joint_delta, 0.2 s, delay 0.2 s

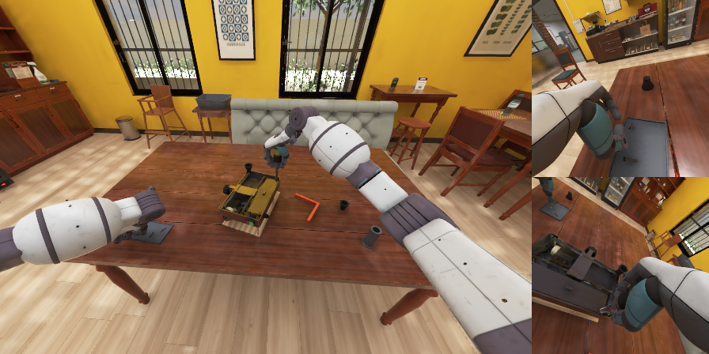R joints 89 21 -47 74 63 -77 -25, 895 -49 211, 6 -11 -99, 50 86 -6, 22, tips 21 31 152, 34 74 153, 8 73 154. L joints 84 64 -83 102 42 -105 158, 635 539 30, 20 18 -96, 40 -91 -8, 3, tips 24 -42 133, 27 -75 135, 8 -55 93. Torso joints 453. Base. Head 0 38. Camera 215 0 663, 79 0 -62, 0 -100 0

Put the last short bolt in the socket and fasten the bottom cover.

R507501504506504489507485t506521495i497489496m500495498 L493480503461499508503499t500500500i500500500m500501499 B500500500 E499501
